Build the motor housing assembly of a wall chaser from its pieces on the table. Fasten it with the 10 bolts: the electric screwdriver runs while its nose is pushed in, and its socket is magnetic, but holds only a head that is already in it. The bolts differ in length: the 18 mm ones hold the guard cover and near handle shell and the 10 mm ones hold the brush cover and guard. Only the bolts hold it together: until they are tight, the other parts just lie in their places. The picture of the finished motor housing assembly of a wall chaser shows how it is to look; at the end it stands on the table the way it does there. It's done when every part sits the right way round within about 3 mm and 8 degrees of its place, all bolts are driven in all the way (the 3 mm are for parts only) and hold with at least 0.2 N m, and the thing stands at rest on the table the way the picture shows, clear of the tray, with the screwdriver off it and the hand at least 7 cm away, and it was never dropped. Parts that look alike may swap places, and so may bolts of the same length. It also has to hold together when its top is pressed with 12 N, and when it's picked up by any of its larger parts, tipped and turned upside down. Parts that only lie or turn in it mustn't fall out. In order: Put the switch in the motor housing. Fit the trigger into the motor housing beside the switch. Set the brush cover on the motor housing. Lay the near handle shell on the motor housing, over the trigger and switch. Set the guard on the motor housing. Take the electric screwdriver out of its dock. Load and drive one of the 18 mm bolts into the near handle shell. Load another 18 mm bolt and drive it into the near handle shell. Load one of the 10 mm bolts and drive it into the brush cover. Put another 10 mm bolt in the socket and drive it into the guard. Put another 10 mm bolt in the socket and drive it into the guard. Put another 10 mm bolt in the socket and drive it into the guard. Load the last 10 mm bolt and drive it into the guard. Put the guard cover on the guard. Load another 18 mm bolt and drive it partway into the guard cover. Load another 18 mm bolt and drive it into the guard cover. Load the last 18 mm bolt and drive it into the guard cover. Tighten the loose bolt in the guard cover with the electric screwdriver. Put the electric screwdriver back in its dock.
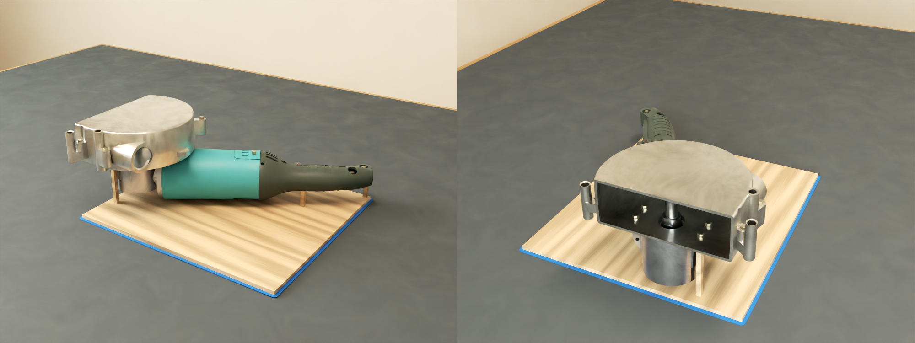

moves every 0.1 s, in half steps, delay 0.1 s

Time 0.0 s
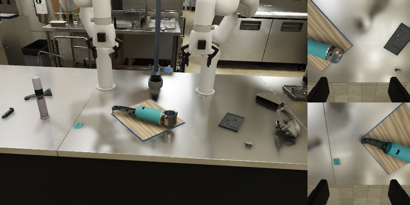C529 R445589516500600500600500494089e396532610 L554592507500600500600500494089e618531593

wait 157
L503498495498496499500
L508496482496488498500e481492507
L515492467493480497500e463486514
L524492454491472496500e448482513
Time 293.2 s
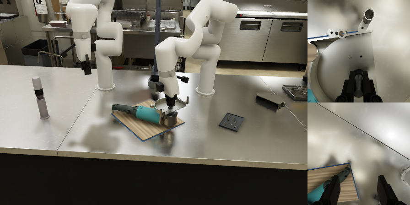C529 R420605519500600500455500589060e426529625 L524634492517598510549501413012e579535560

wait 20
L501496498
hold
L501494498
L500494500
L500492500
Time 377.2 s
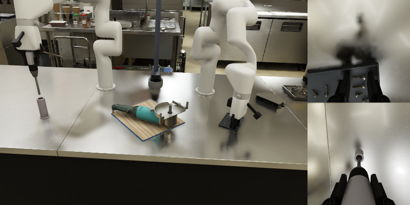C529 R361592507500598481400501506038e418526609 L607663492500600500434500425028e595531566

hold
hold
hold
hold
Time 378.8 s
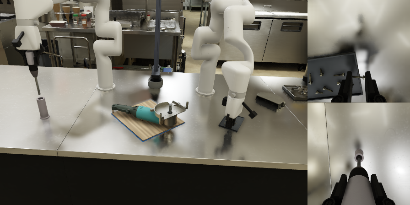C529 R361592507500598481400501506038e418526609 L596659486500600500434500425020e592531566

L460504477
L468506479
L477510487
L486510491
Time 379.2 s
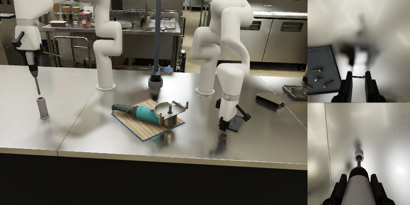C529 R361592507500598481400501506038e418526609 L589660482500600500434500425020e591533562

L492510494
L496510498
L501506498
hold
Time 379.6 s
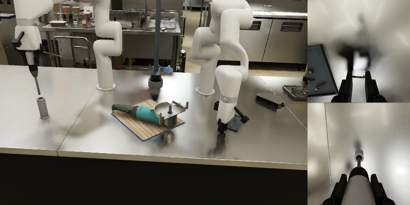C529 R361592507500598481400501506038e418526609 L588662481500600500434500425020e591534560

hold
hold
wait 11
L500502500
hold
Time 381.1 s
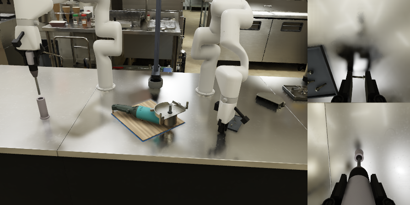C529 R361592507500598481400501506038e418526609 L588662481500600500434500425020e591534560

L500504500
L500504500
L500506500
L500506500
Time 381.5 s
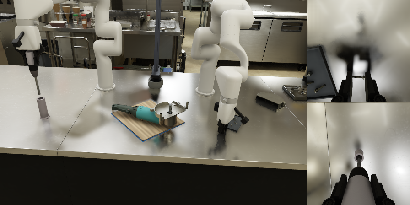C529 R361592507500598481400501506038e418526609 L588663481500600500434500425020e591534559

hold
L498504499
hold
L500500500
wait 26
L500500500500500500514
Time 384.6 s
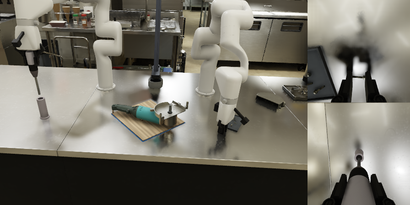C529 R361592507500598481400501506038e418526609 L588664481500600500434500425020e591534559

L500500500500500500508
hold
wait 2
L500496500
L500492500
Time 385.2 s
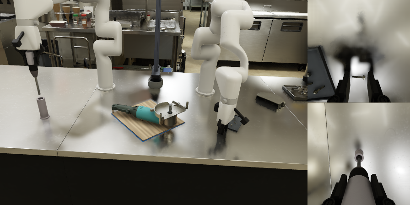C529 R361592507500598481400501506038e418526609 L588664481500600500434500425028e591534559

L500484500500502500500
L499482502500506500487
L500478500500512500500
L500480500500520500500
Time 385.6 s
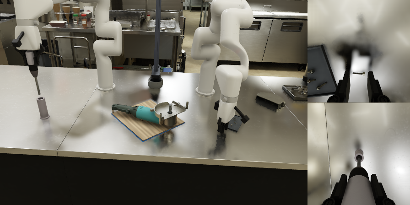C529 R361592507500598481400501506038e418526609 L588661481500600500432500427028e591533562

L501482498500528500500
L502486501500532500500
L502490501500534500500
L504492502500536500500
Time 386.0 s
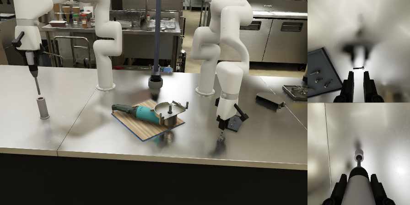C529 R361592507500598481400501506038e418526609 L588657481500600499418500442015e591532564

L502494501500538500500
L503492499500538500500
L502496501500536500500
L502496501500534500500
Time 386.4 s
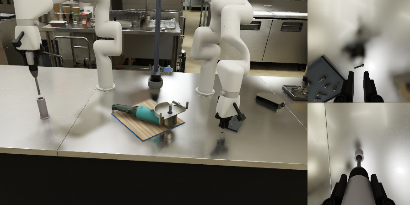C529 R361592507500598481400501506038e418526609 L589656481500600500406500467015e592532565

L501498503500538500500
L502498501500538500500
L504500500500536500500
L502500501500536500500
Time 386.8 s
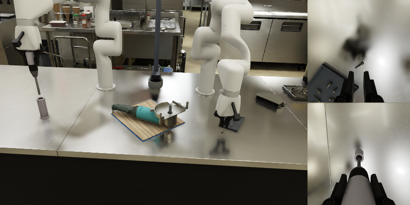C529 R361592507500598481400501506038e418526609 L589655481500600499400500493015e593531565

L500500500500536500500
L502502501500536500500
L504502502500536500500
L502504501500538500500
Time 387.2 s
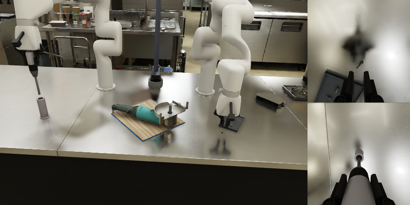C529 R361592507500598481400501506038e418526609 L590655481500600499402500519015e593531565

L502504501500538500500
L502506501500536500500
L504506502500536500500
L501508503500536500500
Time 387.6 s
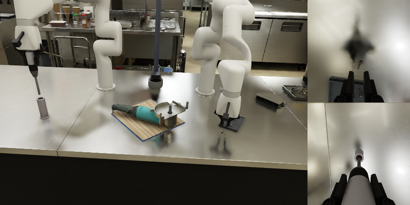C529 R361592507500598481400501506038e418526609 L590656482500600499411500545015e594532565

L502508501500532500500
L502508501500526500500
L500506500500518500500
L500504500500512500500
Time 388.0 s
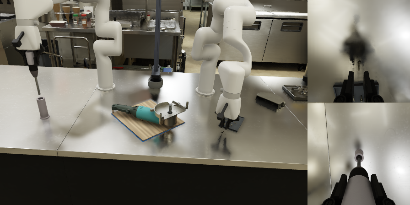C529 R361592507500598481400501506038e418526609 L591658482500600499423500563015e595532564

hold
hold
hold
hold
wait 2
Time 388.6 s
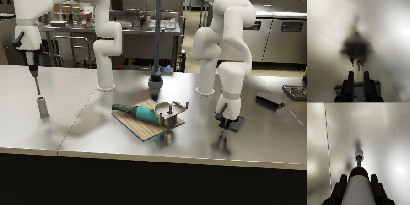C529 R361592507500598481400501506038e418526609 L590658482500600499425500566015e595532564

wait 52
L500502500500500500496
L500504500
L500506500
L500508500
L500510500
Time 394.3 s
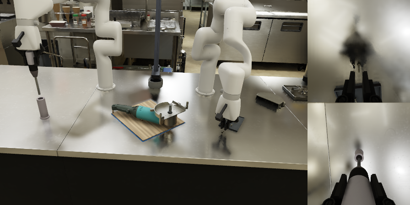C529 R361592507500598481400501506038e418526609 L590659482500600499425500566011e595533563

L500510500
L500510500
L500510500
L502510501
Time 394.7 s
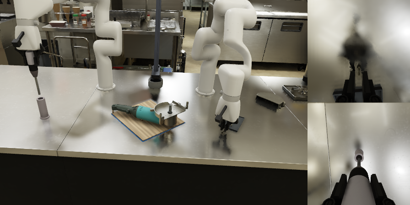C529 R361592507500598481400501506038e418526609 L591662482500600500425500566011e595533561

L500508500
L499508502
L497506501
L500506500
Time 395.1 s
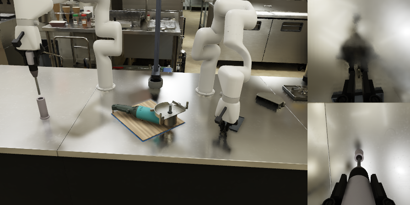C529 R361592507500598481400501506038e418526609 L590663482500600500425500566011e596534560

L501504498
L500504500
L500504500
L500500500
hold
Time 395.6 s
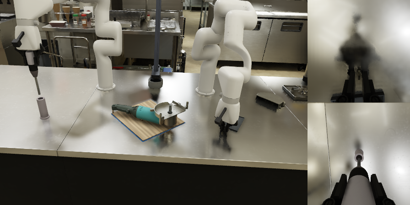C529 R361592507500598481400501506038e418526609 L591664482500600500425500566012e596534560

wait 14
L500502500500500500489
hold
hold
hold
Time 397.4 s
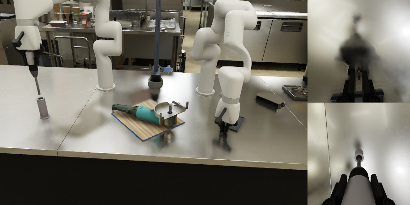C529 R361592507500598481400501506038e418526609 L590664482500600500425500566003e596534560

hold
hold
hold
hold
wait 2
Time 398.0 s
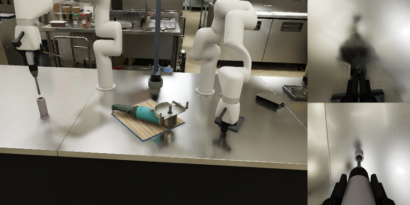C529 R361592507500598481400501506038e418526609 L591664482500600499425500566002e596534560

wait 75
R507496503 L500498500
R515496509500498500500 L500492500
R534494518500494500500 L496478500
R554494527500492500500 L490464502501502503500
R572492536500490500500 L481448507502504505500
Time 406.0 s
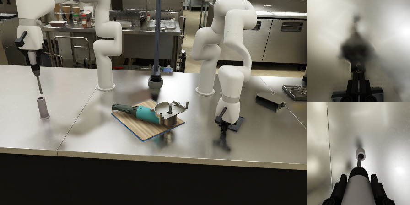C529 R366592510500598481400501503038e419527616 L590661482500600499425500566002e595533563

R581494544500490500500 L473436511501502507500
R590496549500488500500 L457426517501504512500
R592498549500488500500 L444426525501506516500
R593498548503488499500 L435428527502508519500
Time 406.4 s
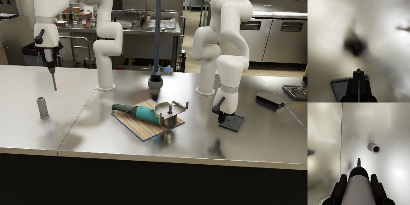C529 R384591519501598481400500496038e421532632 L583648485493600500427495568002e591528575

R591498547501488498500 L427432528501510521500
R593498548501486498500 L424438531502510523500
R592498549501486498500 L419438531502508523500
R590496549500488500500 L418444530502508525500
